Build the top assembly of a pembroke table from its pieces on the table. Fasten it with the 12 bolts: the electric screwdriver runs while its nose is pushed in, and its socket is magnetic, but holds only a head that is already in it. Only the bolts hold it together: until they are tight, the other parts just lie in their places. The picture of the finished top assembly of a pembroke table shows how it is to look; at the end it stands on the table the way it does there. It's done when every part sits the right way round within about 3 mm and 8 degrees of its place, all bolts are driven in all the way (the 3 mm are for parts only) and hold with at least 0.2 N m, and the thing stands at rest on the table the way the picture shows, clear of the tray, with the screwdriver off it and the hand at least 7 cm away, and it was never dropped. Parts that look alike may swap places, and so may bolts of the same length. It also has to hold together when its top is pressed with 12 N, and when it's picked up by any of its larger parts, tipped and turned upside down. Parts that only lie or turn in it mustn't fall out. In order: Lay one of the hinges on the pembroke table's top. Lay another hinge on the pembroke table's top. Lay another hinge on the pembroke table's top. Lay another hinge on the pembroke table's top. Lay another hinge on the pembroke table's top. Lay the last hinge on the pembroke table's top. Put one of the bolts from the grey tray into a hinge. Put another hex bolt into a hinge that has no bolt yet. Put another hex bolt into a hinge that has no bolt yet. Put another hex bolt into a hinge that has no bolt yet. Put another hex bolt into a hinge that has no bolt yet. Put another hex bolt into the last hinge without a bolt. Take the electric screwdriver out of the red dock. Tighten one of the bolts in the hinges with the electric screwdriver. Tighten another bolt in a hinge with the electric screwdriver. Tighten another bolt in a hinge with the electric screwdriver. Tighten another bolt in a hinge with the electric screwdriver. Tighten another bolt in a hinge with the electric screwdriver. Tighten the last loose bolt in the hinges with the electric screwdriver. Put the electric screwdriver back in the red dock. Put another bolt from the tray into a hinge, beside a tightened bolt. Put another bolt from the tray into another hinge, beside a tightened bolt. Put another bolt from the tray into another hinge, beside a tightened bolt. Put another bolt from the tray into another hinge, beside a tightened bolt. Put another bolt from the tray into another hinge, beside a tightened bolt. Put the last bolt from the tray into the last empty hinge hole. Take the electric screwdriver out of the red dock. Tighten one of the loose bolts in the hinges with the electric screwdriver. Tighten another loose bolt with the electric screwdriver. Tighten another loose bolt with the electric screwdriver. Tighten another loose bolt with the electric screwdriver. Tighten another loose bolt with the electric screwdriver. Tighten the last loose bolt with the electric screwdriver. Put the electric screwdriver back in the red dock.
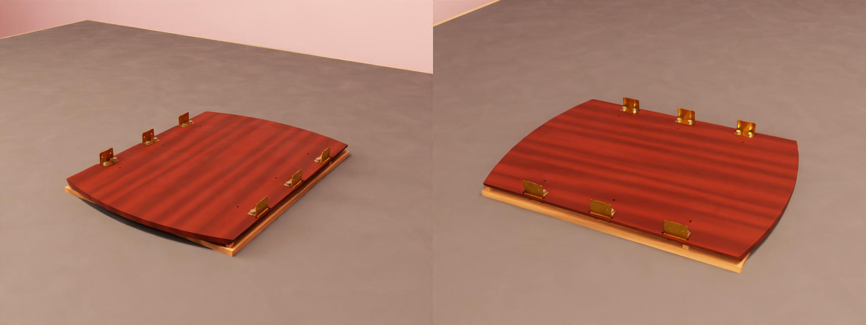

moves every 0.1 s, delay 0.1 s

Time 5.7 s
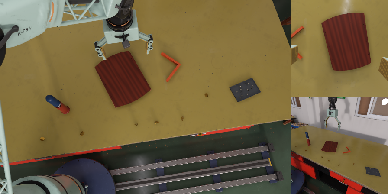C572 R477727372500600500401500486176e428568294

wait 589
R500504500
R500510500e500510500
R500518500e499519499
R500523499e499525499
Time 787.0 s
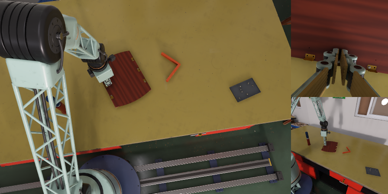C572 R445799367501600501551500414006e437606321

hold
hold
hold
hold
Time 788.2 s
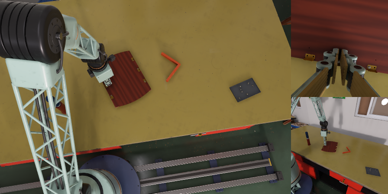C572 R445799367502600501551500414006e437606321

hold
hold
hold
hold
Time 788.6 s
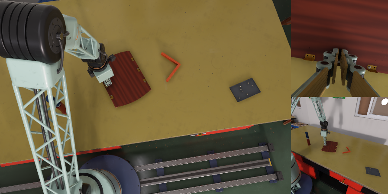C572 R445799367502600501551500414006e437606321

hold
hold
hold
hold
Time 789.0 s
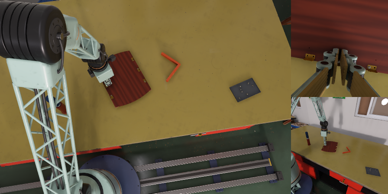C572 R445799367501600501551500414006e438606321

hold
hold
hold
hold
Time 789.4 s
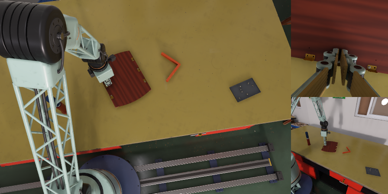C572 R445799367501600501551500414006e438606321

hold
hold
hold
hold
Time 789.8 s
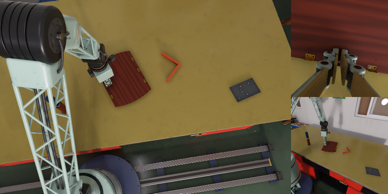C572 R445799367501600501551500414006e437606321

hold
hold
hold
hold
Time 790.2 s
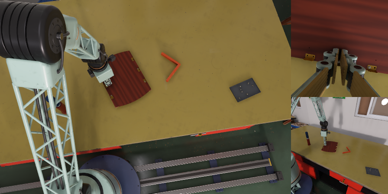C572 R445799367501600501551500414006e437606321

hold
hold
R500501500500500501509
R500501500500500500500
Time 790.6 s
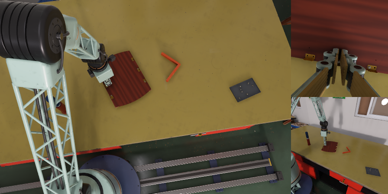C572 R445799367501600501551500414006e437606321

hold
hold
hold
hold
